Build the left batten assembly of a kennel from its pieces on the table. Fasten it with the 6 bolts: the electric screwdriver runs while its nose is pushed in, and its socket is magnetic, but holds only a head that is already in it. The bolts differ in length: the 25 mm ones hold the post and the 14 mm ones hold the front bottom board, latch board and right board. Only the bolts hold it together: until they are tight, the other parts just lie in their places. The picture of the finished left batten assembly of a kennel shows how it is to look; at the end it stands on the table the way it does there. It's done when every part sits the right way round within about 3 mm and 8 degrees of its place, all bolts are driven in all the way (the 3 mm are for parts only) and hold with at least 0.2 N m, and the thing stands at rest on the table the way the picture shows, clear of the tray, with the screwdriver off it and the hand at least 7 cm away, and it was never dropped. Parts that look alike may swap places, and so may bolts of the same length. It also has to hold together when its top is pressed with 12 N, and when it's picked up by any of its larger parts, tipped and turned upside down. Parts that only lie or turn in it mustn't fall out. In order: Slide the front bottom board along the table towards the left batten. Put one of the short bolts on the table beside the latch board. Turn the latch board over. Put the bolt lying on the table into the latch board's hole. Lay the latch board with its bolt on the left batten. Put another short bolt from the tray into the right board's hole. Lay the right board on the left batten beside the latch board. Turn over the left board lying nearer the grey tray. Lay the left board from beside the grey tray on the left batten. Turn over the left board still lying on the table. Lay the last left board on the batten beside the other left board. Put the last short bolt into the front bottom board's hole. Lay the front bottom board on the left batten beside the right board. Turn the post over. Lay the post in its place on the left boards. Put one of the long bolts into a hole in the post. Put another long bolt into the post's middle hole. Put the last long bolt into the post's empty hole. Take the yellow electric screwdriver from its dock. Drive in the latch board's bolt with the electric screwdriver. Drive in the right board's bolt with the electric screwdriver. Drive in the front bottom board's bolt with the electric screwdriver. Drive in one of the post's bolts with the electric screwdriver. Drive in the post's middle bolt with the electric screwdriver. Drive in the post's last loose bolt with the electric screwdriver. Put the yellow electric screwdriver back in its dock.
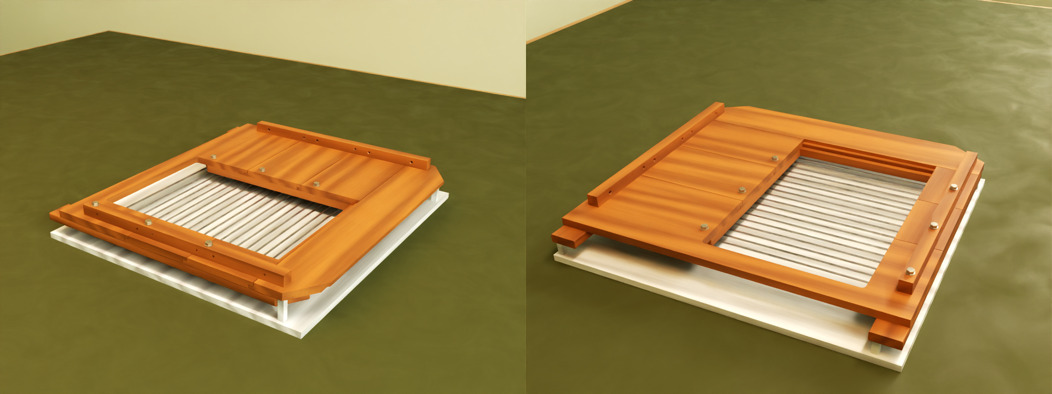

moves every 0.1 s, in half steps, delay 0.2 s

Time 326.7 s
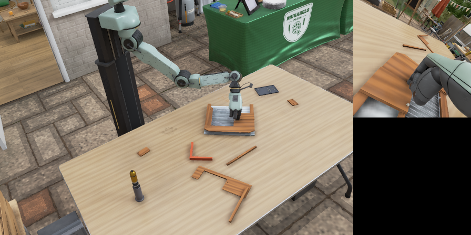C539 R566820633499600499484499401000t527553597i523556649m508553590r487548580e484774685

R498490494i499502501
R497476503
R498460515
R498444532
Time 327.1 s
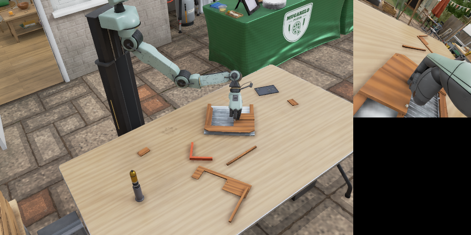C539 R566818632499600499484499401000t527553597i523558649m508553590r487548580e484773685

R500434544
R501444541
R500462529
R500482515
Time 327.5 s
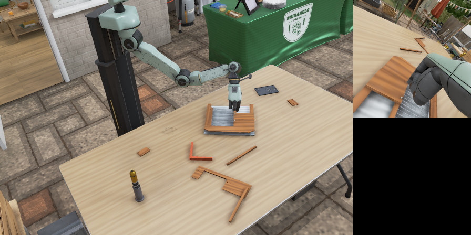C539 R566805639500600499484499401000t527553597i523558649m508553590r487548580e485773688

R501494504
hold
hold
hold
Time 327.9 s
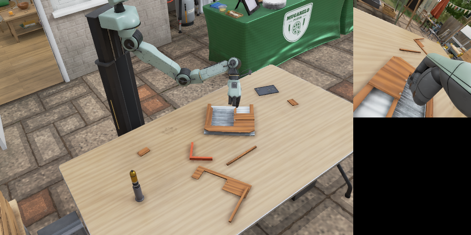C539 R566802642499600499484499401000t527553597i523558649m508553590r487548580e486773689

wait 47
R499502498
R500514485
R500532471
R502552456
R503566449
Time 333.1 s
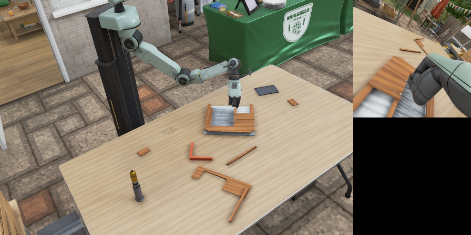C539 R566802642499600499484499401000t527553597i523558649m508553590r487548580e486772689

R501562460
R500546479
R500528494
R501514502
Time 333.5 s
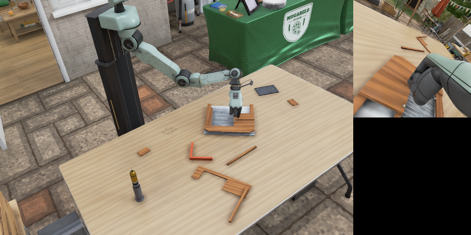C539 R566815632499600500484499401000t527553597i523558649m508553590r487548580e485772685

R501504504
R501500504
R502500506
R500500506
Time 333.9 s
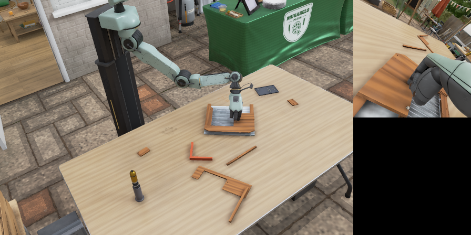C539 R566820631499600499484499401000t527553597i523558649m508553590r487548580e485773684

R499500504
R501500504i500499500
R501500504
R501500504
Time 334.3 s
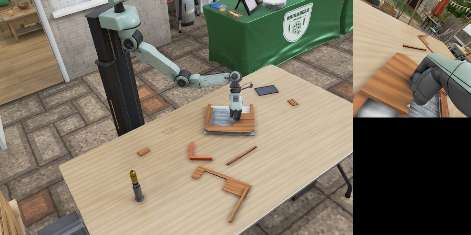C539 R566820632499600499484499401000t527553597i523558649m508553590r487548580e484773685

hold
hold
R499498496
R498494494
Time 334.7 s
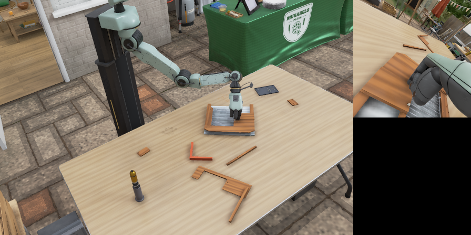C539 R567820633499600499484499401000t527553597i523557649m508553590r487548580e485773685

R499480498
R500464508
R500444529i500501500
R500432544
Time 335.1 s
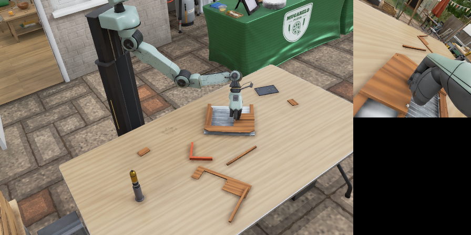C539 R566818632499600499484499401000t527553597i523557649m508553590r487548580e485773685

R500440544
R500456531
R500478516
hold
